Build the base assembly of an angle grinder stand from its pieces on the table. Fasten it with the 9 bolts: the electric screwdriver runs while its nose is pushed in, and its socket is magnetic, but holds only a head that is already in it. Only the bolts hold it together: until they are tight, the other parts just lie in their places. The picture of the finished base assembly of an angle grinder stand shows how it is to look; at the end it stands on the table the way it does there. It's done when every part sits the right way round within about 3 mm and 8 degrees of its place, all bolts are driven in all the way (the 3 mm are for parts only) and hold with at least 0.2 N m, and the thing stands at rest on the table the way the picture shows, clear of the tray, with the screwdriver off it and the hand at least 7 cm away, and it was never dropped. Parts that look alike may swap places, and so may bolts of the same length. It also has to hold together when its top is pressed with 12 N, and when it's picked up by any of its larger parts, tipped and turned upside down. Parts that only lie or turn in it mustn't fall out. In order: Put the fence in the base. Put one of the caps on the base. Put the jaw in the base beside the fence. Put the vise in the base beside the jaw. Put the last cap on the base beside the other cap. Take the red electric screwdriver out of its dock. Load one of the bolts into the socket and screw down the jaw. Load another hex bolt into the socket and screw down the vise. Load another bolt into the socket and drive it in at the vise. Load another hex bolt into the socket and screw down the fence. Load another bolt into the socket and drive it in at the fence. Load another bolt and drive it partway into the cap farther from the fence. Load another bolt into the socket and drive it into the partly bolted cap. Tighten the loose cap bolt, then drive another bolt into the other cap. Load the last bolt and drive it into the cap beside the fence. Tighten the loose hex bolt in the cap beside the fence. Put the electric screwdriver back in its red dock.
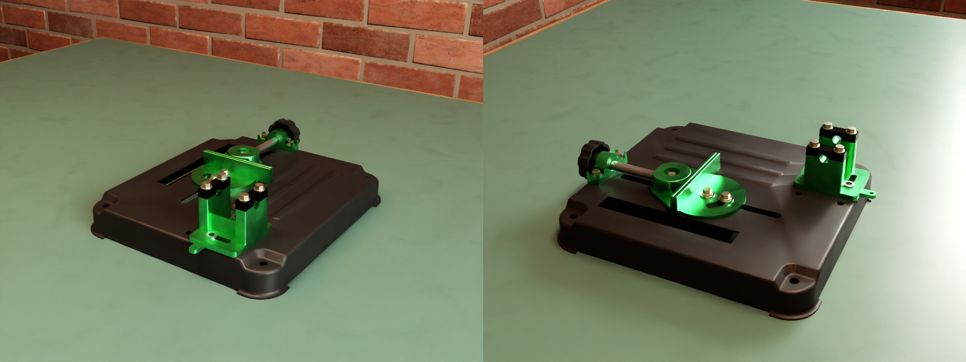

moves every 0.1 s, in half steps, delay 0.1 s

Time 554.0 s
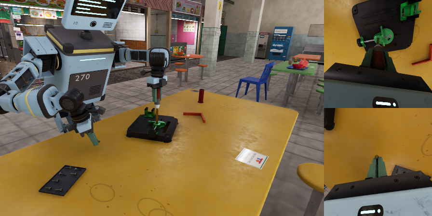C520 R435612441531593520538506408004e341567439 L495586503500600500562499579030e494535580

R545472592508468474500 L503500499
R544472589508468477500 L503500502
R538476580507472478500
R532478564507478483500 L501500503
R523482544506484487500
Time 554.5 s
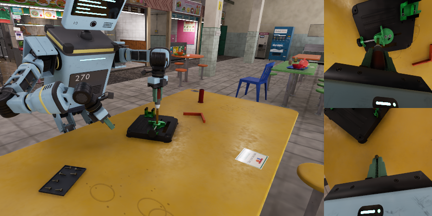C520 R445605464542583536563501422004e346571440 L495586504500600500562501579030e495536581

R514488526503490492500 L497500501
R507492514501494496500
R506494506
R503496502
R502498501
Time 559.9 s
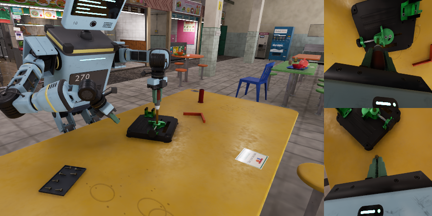C520 R449602468544581539567500426004e349572441 L495587504500600500562500579030e494537581

hold
L500510500
L500512500
hold
hold
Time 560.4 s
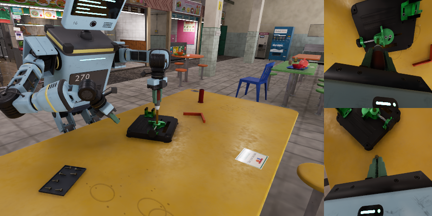C520 R449602468544581539567500426004e349572441 L495588504500600500562500579030e494537581

hold
L500512500
hold
hold
hold
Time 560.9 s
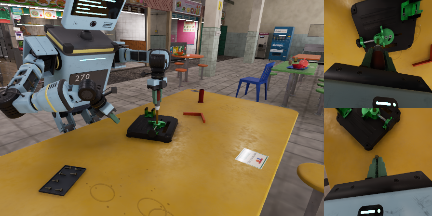C520 R449602468544581539567500426004e349572441 L495588504500600500562500579030e494537581

hold
hold
hold
hold
hold
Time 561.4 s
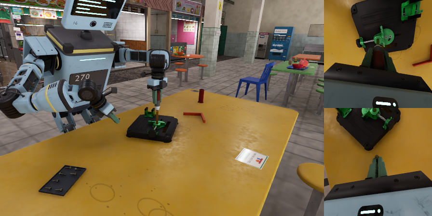C520 R449602468544581539567500426004e349572441 L495588504500600500561500579029e494537581

hold
L500506500
L500502500
L500498500
L500498500
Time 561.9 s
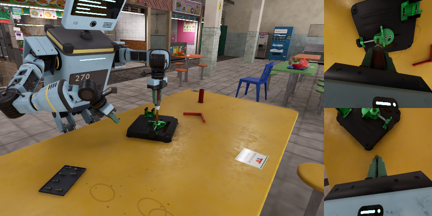C520 R449602468544581539567500426004e349572441 L495588504500600500562500579029e494537581

L500500500
hold
L500500500
hold
hold
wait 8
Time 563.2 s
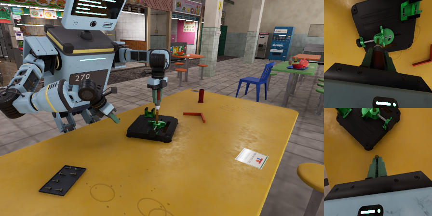C520 R449602468544581539567500426004e349572441 L495587504500600500562500579029e494537581

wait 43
L500498500
L500494500
L500486500
L500478500e500482500
L497468501500502500500
L496464499496504502500
L490460493490510508500
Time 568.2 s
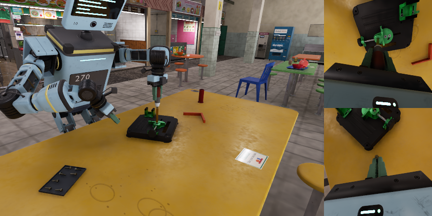C520 R449602468544581539567500426004e349572441 L495582504500600499563501578029e494534581

L483462489487518513500
L472468481479528517500
L465476477471536522500
L459482475465540524500
L456482473460540524500
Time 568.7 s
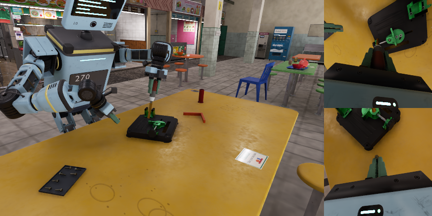C520 R449602468544581539567500426004e349572441 L486573498479595479579530553029e496537586

L454482475458540523500e507536522
L454482475458538520500
L457484474458532516500
L459490475462528513500
L467498478472522510500
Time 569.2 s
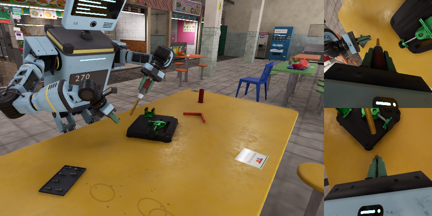C520 R449602468544581539567500426004e349572441 L474569491453577456583556508029e497548589

L473506482481514507500
L481510485489506505500
L488510489496502502500
L494506494
L498504499
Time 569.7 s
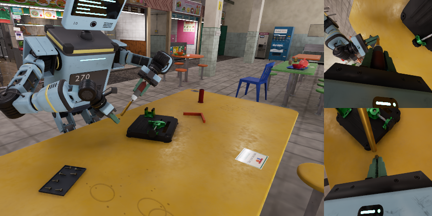C520 R449602468544581539567500426004e349572441 L470572487447571453581559497029e496553588

L500502500
L500500500
hold
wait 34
R502496501
R503494502
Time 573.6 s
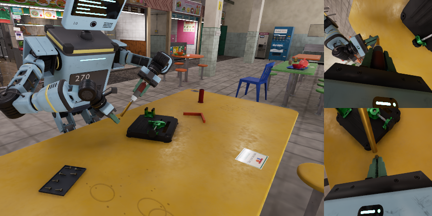C520 R449602468544581539567500426004e349572441 L470572487447571453581559497029e496553588

R504492505
R504492505
R504492505
R504494505 L500500500506490506500
R502496504 L500500500519472518500
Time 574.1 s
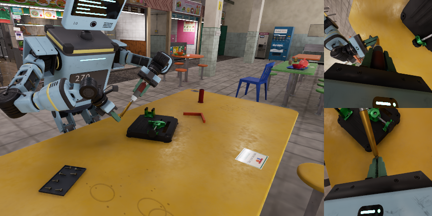C520 R450600469544581539567500425004e351571441 L470572487448571453580560501029e496553588

R502496501 L500498500532458528500e502486504
R502496501 L499498502535454530500
L499500502535454530500
R502500501 L497502501536452533500
L498498499534452532500
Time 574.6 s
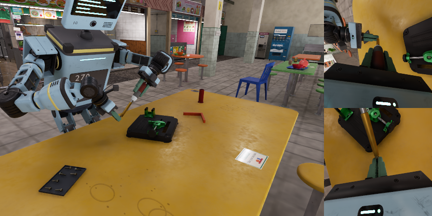C520 R450599469543581539567500426004e351571441 L470572487448571453549570551030e497550589

R502496501 L498498499535454530500
R502496501 L499500497535454530500e503486499
L499500497534452532500
R503496502 L498500499534452532500
L497498498535454530500
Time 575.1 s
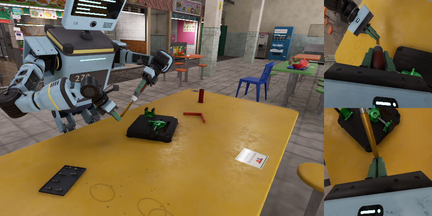C520 R450599469543581539567500426004e352571441 L470572487447571453498554584029e497547589

L497502498529462524500
L497504498514480514500
L498502499
hold
hold
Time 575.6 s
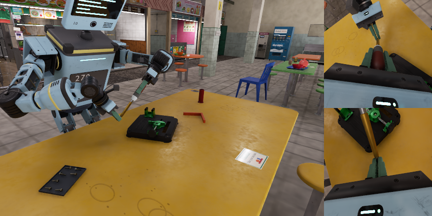C520 R450599469543581539567500426004e352571441 L470571487447571453476541588029e497546589

hold
hold
hold
R501496503
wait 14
R502498501
R500498500 L498502499496504495500
R498500499 L498502499484522485500
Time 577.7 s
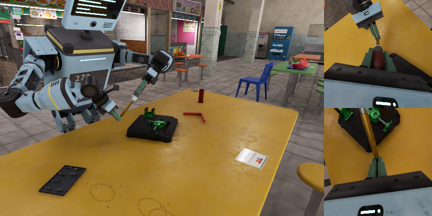C520 R450599469543581539567500426004e352571441 L470571487447571453477541588029e497546589

R498500499 L498502499472538474500e498504499
L498502499465546470500
L500502500463548468500
L500502500463548468500
R502498501 L500500500463546468500
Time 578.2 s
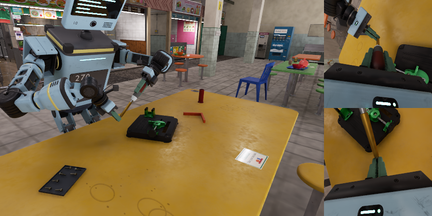C520 R450599469544581539567500425004e351571441 L469572487447571453528567569029e497549588

L500500500465546470500
R502498501 L500500500465546470500e500504500
L500500500465546470500
R500498500 L502498501465548470500
L502498501463548468500
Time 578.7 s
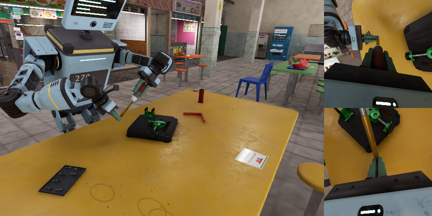C520 R451599469544581539567500426004e351571441 L470572487447570453570568523029e496552588

L500500500467544471500
R500500500 L500500500481526482500
R502498501 L500498500494508494500
hold
hold
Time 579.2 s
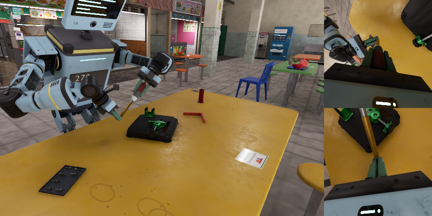C520 R451599470544581539567500426004e352571441 L470572487447571453581559498029e496553588

L499500502500500500500
hold
hold
L500500500
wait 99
R499500502500500500515
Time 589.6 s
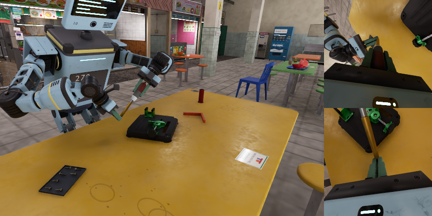C520 R451599470544581539567500426004e352571441 L470572487447571452581559498029e496553588

R497500501500500500503
R498502499
R498502499500500500492
R500502500500500500509
R498498499
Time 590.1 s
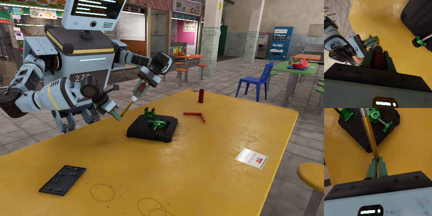C520 R450599469544581539567500426014e352571441 L470572487448571453581559498029e496553588

R497496498
R492490490
R487488484499502502500
R477490470498508506500 L503500499503498499500
R468498457498514511503e471478490 L506500499507496497500
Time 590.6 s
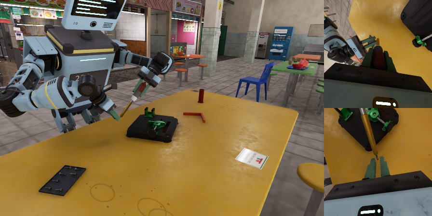C520 R447597465543582537565500424014e349569440 L470572487448571453581558499029e496553588

R459510442497520515500 L508500498515490496500
R454522429495526518495 L514502497524482492500
R449530421494528520500 L522508496535474487500
R446530419493528522500 L527504496542468484500
R444530417493530522500 L529504496543464483500
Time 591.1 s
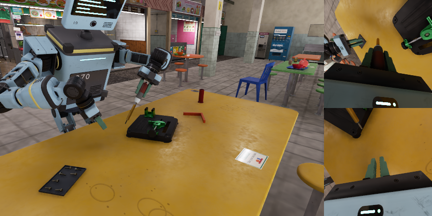C520 R434602446535590524544506411012e339564438 L475574486463587466583547529029e494543580

R444530417493530522500 L529504496540460479500e477444451
R444532417495530523500 L531504497540458476500
R446532419495530523500 L531502497535460476500
R448532420493530522503 L528506494530464477500
R446532419493530522500 L522512496523470479500
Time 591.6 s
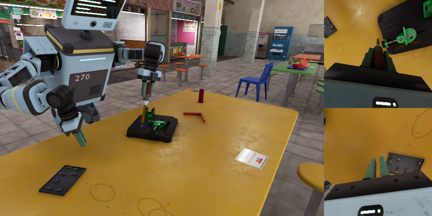C520 R419611423520597510515507401012e334562437 L483575485492599492570512570029e486531566

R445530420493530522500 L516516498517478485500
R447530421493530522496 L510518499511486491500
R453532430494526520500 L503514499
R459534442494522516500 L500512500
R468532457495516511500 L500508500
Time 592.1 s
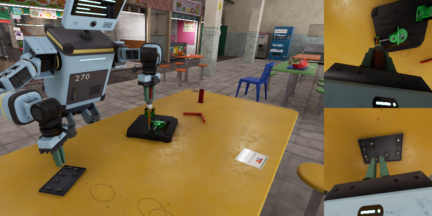C520 R406620403503600502488502401011e335562437 L485580485500600500562500578029e482531562

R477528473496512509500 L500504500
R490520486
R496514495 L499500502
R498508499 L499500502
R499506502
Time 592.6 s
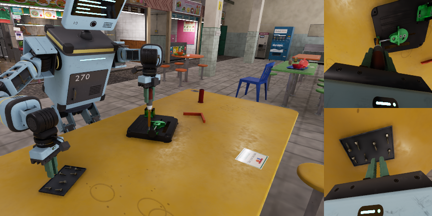C520 R403625399499600500483500401011e337563437 L485581485500600500562500578029e482532562

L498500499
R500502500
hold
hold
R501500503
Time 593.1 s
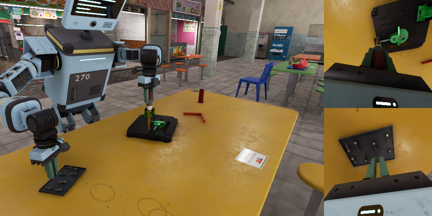C520 R403626399499600500483500401011e337564437 L485581485500600500562500578029e482532562

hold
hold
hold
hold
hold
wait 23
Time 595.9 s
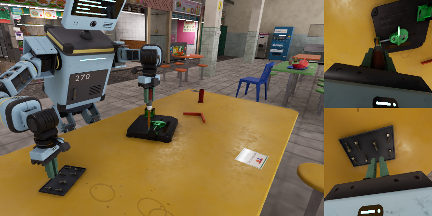C520 R403626399499600500483500401011e336564437 L485581485500600500562500578029e482532562

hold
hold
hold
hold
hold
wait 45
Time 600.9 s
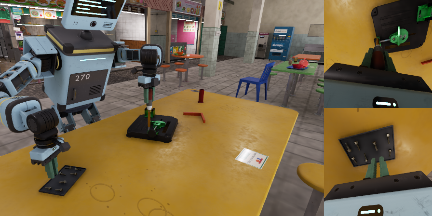C520 R403626399499600500483500401011e336564437 L485581485500600500562500578029e482532562

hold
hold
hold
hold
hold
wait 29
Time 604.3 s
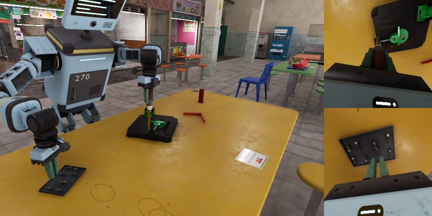C520 R403626399499600500483500401011e336564437 L485581485500600500562500578029e482532562

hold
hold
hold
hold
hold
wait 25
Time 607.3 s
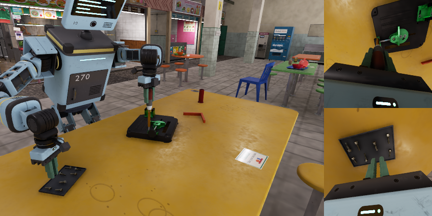C520 R403626399499600500483500401011e336564437 L485581485500600500562500578029e482532562

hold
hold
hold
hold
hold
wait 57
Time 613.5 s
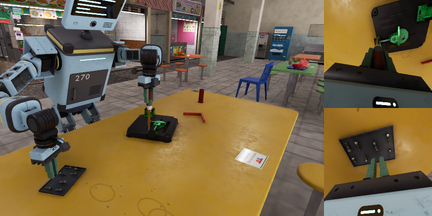C520 R403626399499600500483500401011e336564437 L485581485500600500562500578029e482532562

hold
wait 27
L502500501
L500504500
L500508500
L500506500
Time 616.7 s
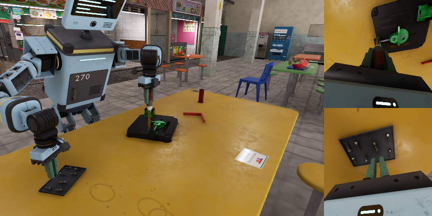C520 R403626399499600500483500401011e336564437 L485582485500600500562500578029e482533562

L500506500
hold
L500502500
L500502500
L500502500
